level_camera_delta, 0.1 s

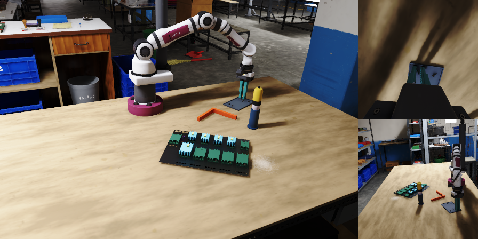R 348 604 1409, 0 100 0, 75 0 -66, 10. Camera 621, 1 47 88, 100 -2 0

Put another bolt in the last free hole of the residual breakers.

R500500500500500500490
